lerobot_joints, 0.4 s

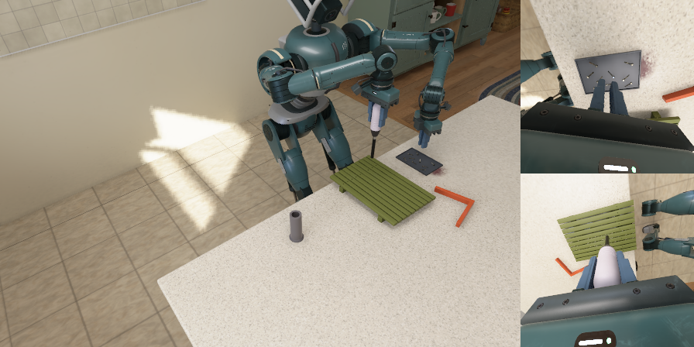R joints 111 30 -88 86 -73 103 -32, 480 -129 302, 0 0 -100, -100 0 0, 33. L joints 96 34 -107 95 -86 76 -51, 482 146 82, 0 0 -100, 94 -35 -1, 10. Torso joints 324. Base. Camera 1204 -991 1010, -67 38 -64, 56 83 -9
{"right_j1.pos": 110.6, "right_j2.pos": 30.0, "right_j3.pos": -88.5, "right_j4.pos": 86.1, "right_j5.pos": -72.8, "right_j6.pos": 102.9, "right_j7.pos": -31.9, "right_grip.pos": 30, "left_j1.pos": 96.3, "left_j2.pos": 33.8, "left_j3.pos": -107.3, "left_j4.pos": 94.5, "left_j5.pos": -85.8, "left_j6.pos": 76.2, "left_j7.pos": -51.3, "left_grip.pos": 9, "t1.pos": 324.0, "forward.pos": 0.0, "left.pos": 0.0, "turn_left.pos": 0.0}

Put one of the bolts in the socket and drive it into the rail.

{"right_j1.pos": 110.5, "right_j2.pos": 30.1, "right_j3.pos": -88.5, "right_j4.pos": 86.3, "right_j5.pos": -72.8, "right_j6.pos": 102.8, "right_j7.pos": -31.8, "right_grip.pos": 0, "left_j1.pos": 95.8, "left_j2.pos": 34.4, "left_j3.pos": -108.5, "left_j4.pos": 95.1, "left_j5.pos": -86.6, "left_j6.pos": 74.5, "left_j7.pos": -19.7, "left_grip.pos": 9, "t1.pos": 325.8, "forward.pos": 0.0, "left.pos": 0.0, "turn_left.pos": 0.0}
